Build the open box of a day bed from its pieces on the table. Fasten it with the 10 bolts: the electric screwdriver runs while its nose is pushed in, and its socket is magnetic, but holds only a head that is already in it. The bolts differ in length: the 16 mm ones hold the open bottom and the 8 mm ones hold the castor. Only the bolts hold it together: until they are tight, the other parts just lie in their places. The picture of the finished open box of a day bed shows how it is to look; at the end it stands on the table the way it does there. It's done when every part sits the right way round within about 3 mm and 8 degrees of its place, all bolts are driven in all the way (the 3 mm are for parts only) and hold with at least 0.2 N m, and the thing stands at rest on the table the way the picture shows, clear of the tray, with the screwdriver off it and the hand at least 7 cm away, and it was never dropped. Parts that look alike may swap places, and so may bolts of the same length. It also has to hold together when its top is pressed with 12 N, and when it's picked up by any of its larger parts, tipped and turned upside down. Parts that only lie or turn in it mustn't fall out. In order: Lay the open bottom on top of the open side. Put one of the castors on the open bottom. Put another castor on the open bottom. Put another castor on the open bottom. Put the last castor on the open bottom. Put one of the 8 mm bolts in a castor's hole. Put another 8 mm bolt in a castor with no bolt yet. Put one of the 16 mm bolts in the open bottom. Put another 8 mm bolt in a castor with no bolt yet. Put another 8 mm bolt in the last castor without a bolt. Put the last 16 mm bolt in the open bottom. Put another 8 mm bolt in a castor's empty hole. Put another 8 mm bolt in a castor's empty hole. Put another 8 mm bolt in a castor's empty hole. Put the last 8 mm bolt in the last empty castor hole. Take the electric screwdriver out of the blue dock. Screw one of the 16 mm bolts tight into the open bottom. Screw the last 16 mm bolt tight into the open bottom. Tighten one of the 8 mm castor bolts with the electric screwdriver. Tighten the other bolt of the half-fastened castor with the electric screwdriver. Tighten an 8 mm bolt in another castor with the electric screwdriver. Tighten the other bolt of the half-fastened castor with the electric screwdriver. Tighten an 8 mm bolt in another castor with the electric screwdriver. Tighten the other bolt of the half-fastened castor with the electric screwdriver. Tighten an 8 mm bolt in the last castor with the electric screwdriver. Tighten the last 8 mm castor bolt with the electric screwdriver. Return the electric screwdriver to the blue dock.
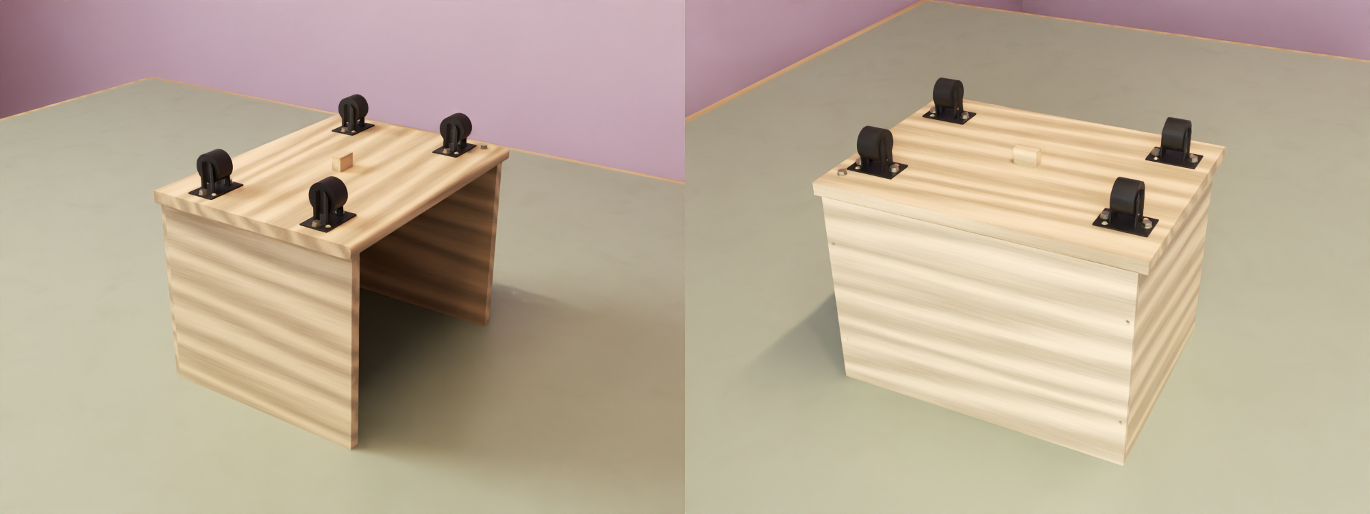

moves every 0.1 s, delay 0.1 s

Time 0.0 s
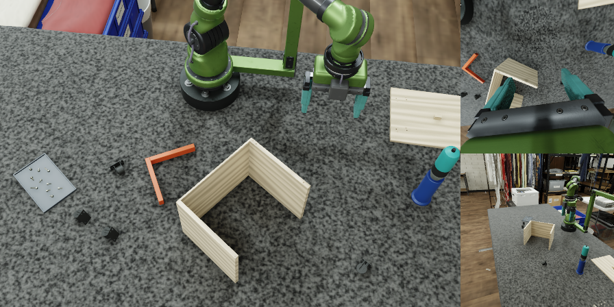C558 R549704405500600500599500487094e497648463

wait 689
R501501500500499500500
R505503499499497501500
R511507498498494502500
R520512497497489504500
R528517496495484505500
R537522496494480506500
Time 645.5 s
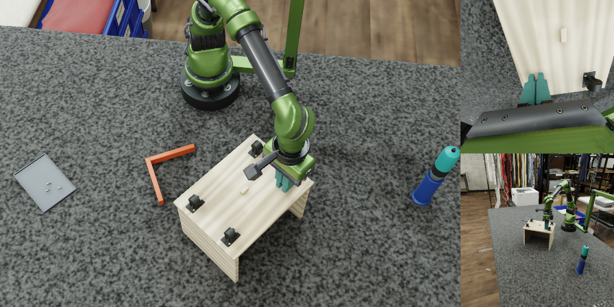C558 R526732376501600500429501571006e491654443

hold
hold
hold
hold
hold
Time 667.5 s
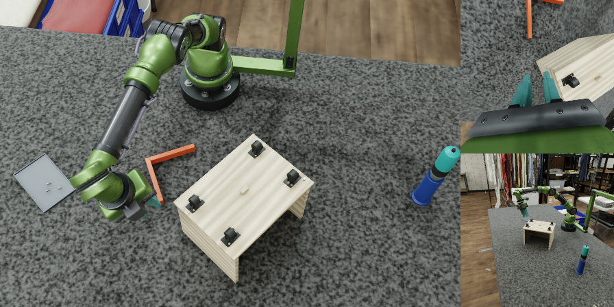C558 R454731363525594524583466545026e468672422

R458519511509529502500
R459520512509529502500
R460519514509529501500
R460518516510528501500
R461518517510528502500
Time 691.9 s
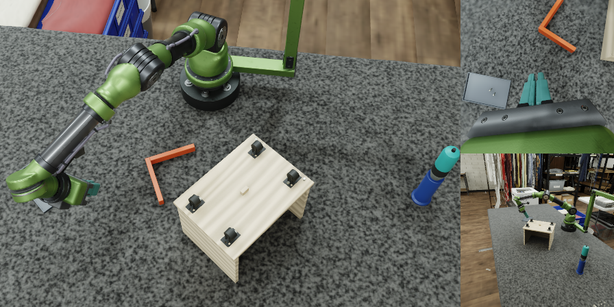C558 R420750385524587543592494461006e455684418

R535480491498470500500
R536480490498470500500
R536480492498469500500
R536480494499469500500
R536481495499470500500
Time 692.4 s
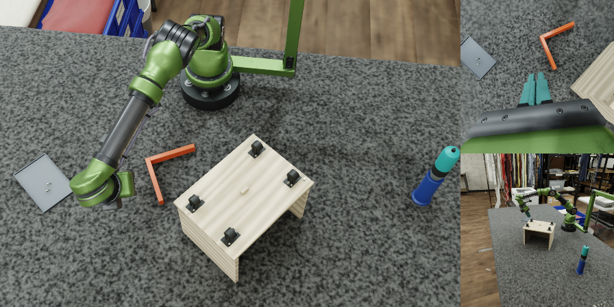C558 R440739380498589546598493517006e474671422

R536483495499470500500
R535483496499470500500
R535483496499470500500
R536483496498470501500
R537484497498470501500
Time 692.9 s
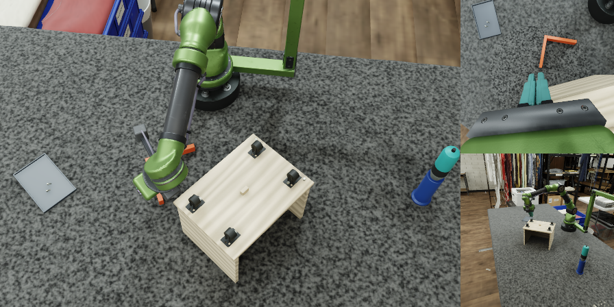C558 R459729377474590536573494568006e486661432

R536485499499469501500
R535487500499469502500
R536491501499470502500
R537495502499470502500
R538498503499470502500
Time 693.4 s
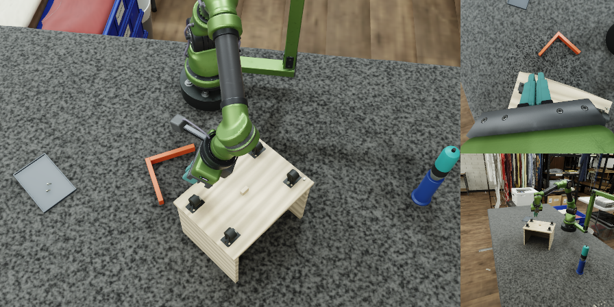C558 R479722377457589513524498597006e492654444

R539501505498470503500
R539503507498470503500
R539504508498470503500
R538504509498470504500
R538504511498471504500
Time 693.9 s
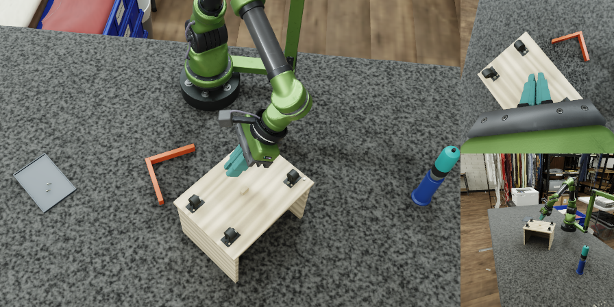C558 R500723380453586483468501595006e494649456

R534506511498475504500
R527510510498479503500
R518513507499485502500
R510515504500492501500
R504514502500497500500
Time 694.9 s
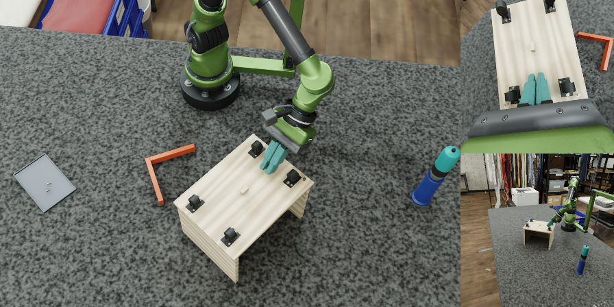C558 R517732385460582460429500571006e496648461

hold
hold
hold
hold
hold
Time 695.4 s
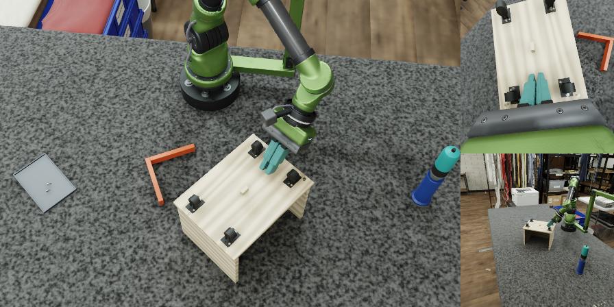C558 R517732385460582459429500570006e496648461

hold
hold
hold
R499501500500500500515
R499501500500500500504
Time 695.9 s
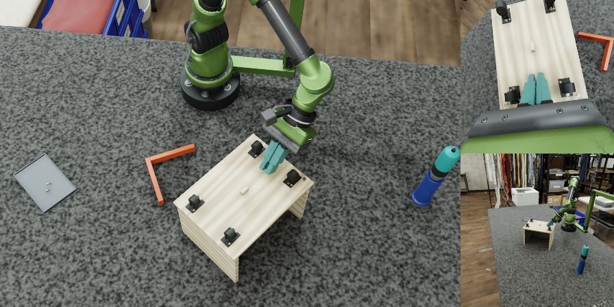C558 R517732385460582459429500570006e496648461

R499500500500500501500
R500499500498500503500
R500498500494500506520
R500498501489500512500
R501497501484500516500
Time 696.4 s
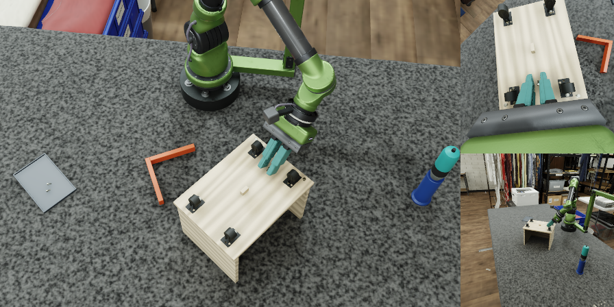C558 R517731386457579456429500570010e496648461

R502496501481500518500
R502496501481500519500
R501497502482500518500e525513485
R501498501484500516500e521513483
R501499500488500511500
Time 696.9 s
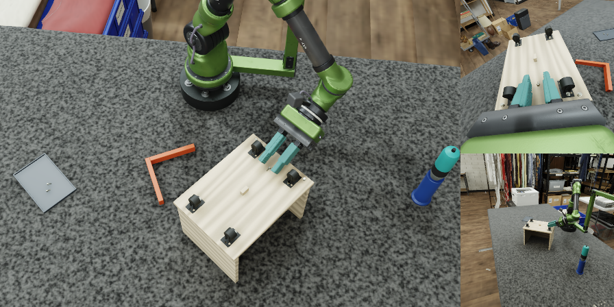C558 R517730387436543436429500571026e508652456

R501499501493500507500e510507492
R500499501497500503500
hold
hold
hold
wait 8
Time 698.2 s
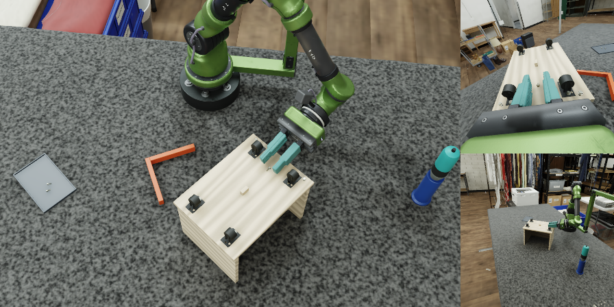C558 R518729387432528432429500571026e512656453

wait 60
R500500500500500501484
R500501499
R500502499
R500502499
R500502499
hold
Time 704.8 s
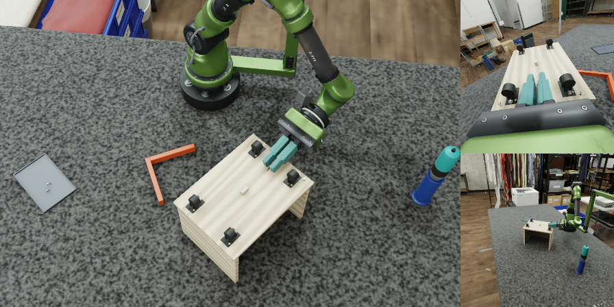C558 R518730386432527432429500571010e513656452

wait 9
R500500500500500500490
hold
hold
hold
hold
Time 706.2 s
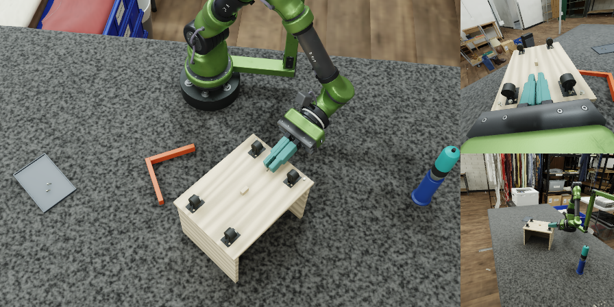C558 R518730386432527432429500571006e513656452

hold
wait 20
R500499500
R500497500
R497491501502501499500
R491486502506503499500
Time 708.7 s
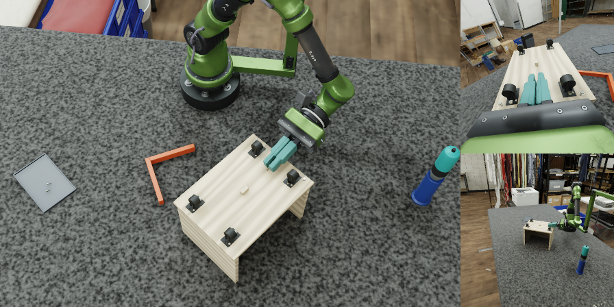C558 R518729386432527432429500571006e513656452

R483483504512506498500
R476481507517510497500
R473484510521511495500
R473490513525512492500
R477495515526511488500
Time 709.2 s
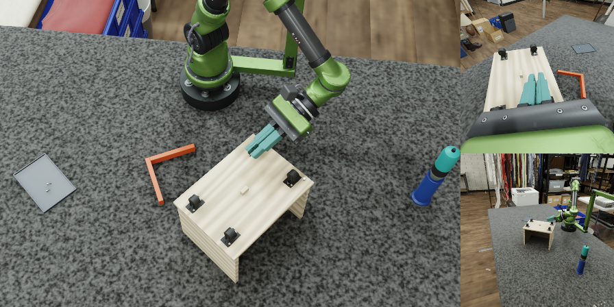C558 R507721390426549454440482578006e502650458

R482498516525509485500
R488499514523507481500
R494500511521505478500
R500501507517503475500
R506501503513501473500
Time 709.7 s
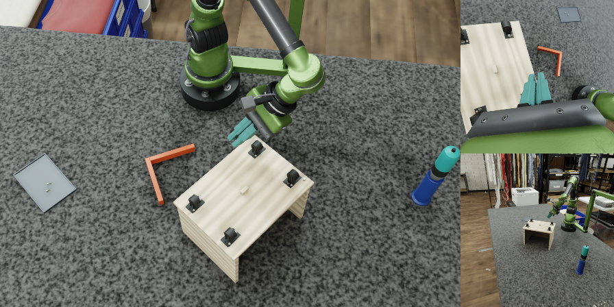C558 R499720397445583492441469574006e492647463

R510503499509500472500
R512506494505499472500
R512510491501499475500
R511514491498499480500
R508516495498499487500
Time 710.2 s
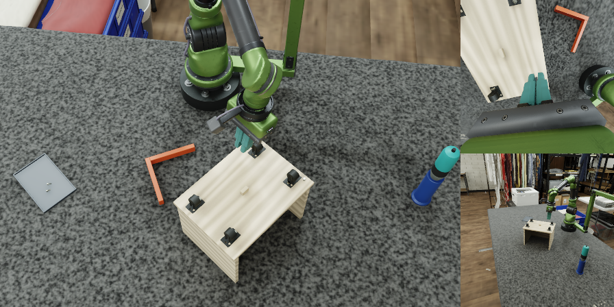C558 R505723394491600502430492571006e487646465

R505515498498499493500
R502512500
R501508501
R501504500
hold
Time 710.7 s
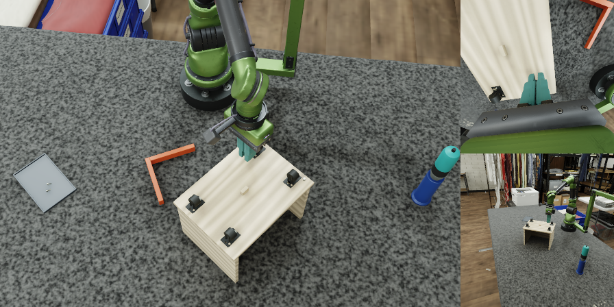C558 R507729394500600499429501570006e486646465

hold
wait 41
R501501501
R502504503
R502506503501500499500
R501505501
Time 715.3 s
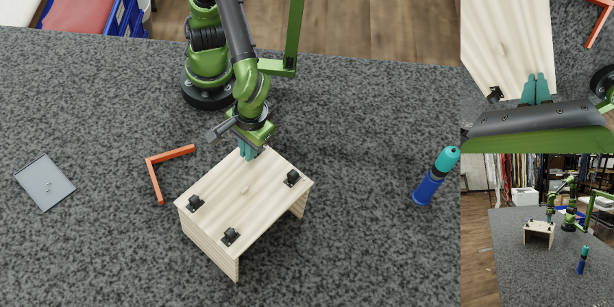C558 R507731394500600499429501570006e486646465

R500503500
R500503500
R500503500
R500503500
hold
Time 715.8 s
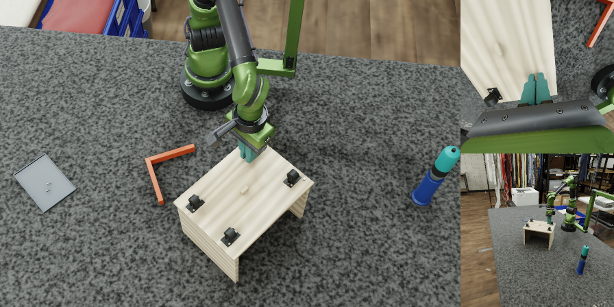C558 R507732394501600500429501570006e487646464

hold
hold
hold
hold
hold
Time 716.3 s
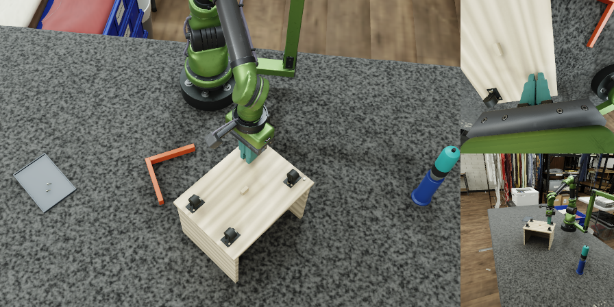C558 R507733394501600500429501570006e487646464

hold
hold
hold
hold
hold
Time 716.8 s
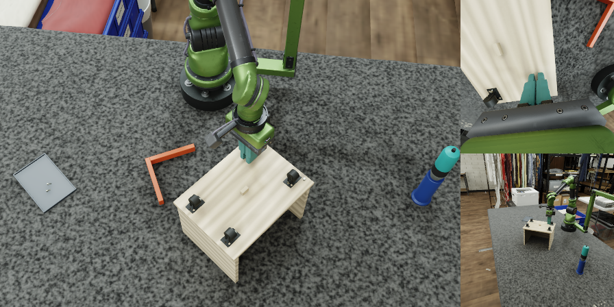C558 R507733394501600500429501570006e487646464

R500501500
R500502500
hold
R499501500500500500514
R499501500500500500507
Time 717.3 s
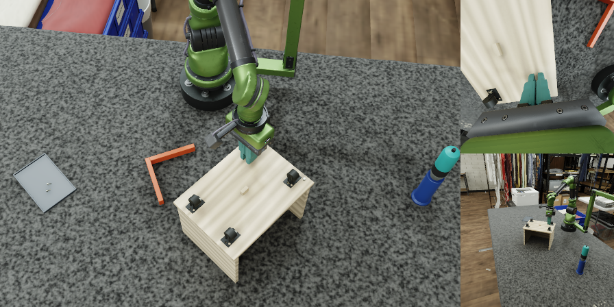C558 R507733394501600500429501570006e487646463

hold
hold
hold
hold
hold
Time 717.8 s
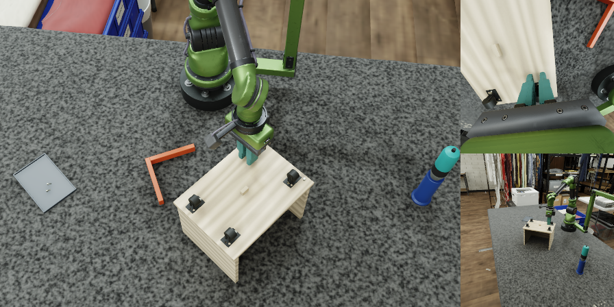C558 R507734394501600500429501570013e487646463

hold
hold
hold
hold
hold
hold
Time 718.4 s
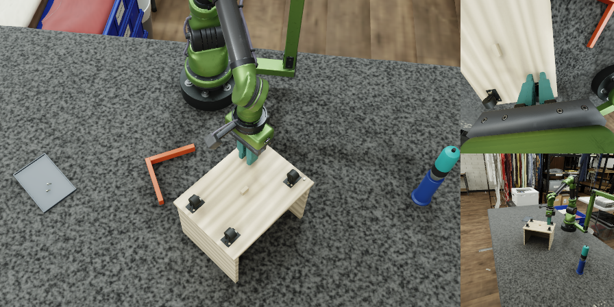C558 R507733394501600500429501570013e487646463

hold
hold
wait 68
R500499500
R500497500
R499491499
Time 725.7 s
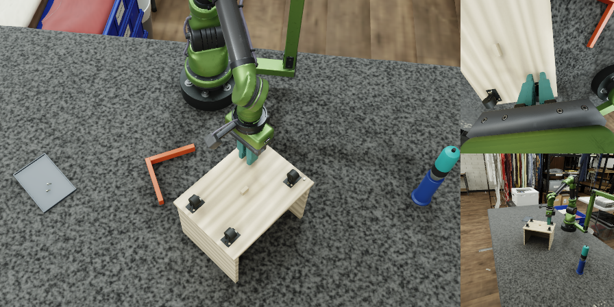C558 R507733394501600500429501570013e487646463

R498486498500501500500
R494482494500505500500
R490481489500509500500
R483484485499515499500
R477488483499521498500
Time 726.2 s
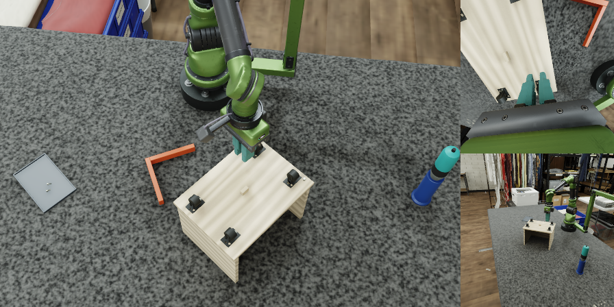C558 R504725391501600500436501577013e486646464

R473493481499526498500
R470496479500529498500
R468498480499530498500
R466499481499530498513
R465500482499531498500
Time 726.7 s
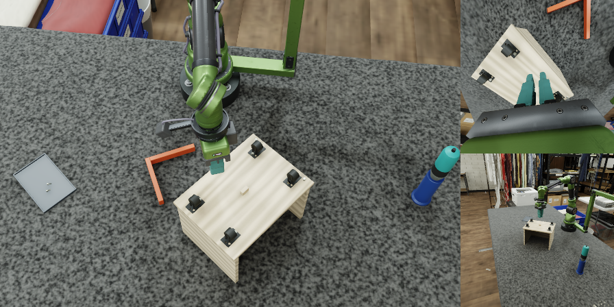C558 R488722381504600497482504598013e484647459

R463502483499531498500
R462506486499530498500
R460511489499530499500
R459514490499531499500
R458517491499531499500
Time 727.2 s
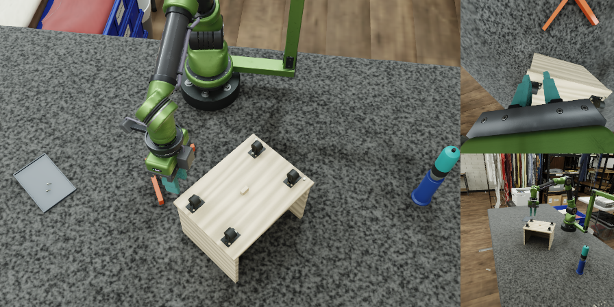C558 R467725373505600493539505592026e481650452

R457519494498530499500
R457519496498530499500
R457520498498531498500
R455522500499531499500
R454521503499530499500e492510484
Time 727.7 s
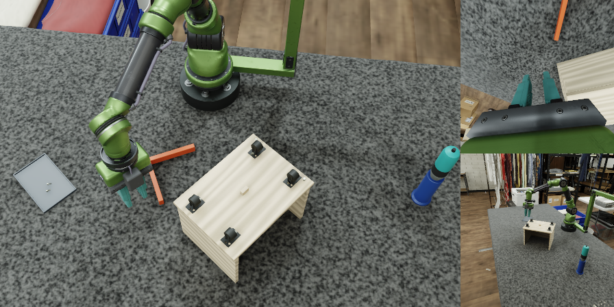C558 R444736371502599488583505556026e477653444

R454519505498530499500
R453519507498530500500
R453520509498531500500
R454520513498531499500
R454520516498530499500
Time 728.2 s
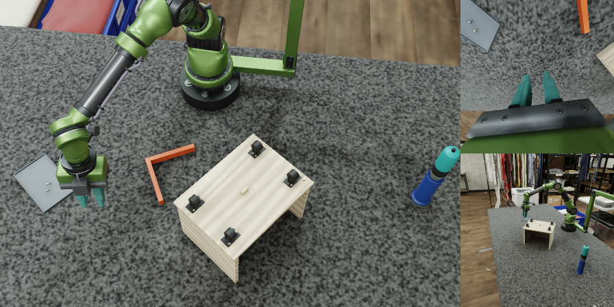C558 R419747374496599486600504501026e470659436

R454521518497530500500
R455521519497531501500
R456521521498531501500
R456521522498530500500
R459522523497527500500
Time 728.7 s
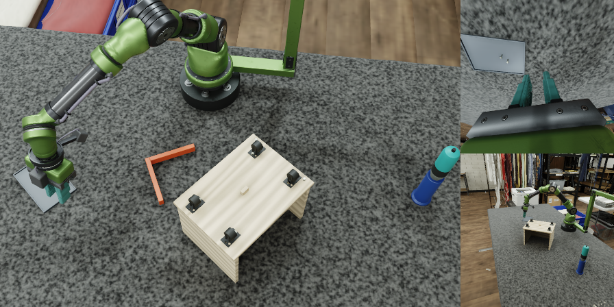C558 R395758385488598486584502446026e461666430

R464521523497524501500e485516491
R474519518498518501500
R483516513499513501500
R491511507500507501500
R497508502500502500500
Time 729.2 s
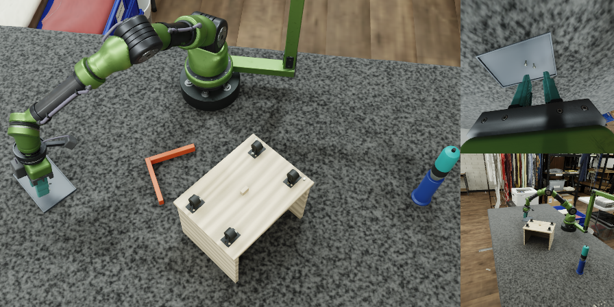C558 R380768394483598487560500420026e453674426

hold
R500501500
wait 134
R500500500500500500484
R500501500
hold
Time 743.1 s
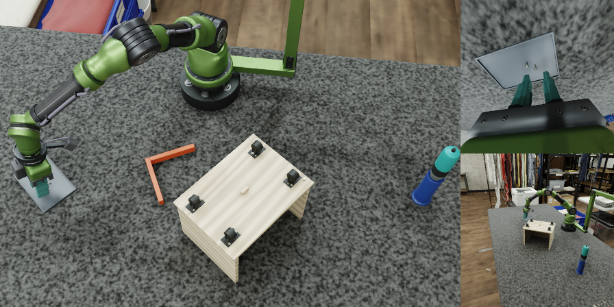C558 R379769394483598487560500420025e452675425

R501502500
R501504500
R501505500
R501505501
R501505501
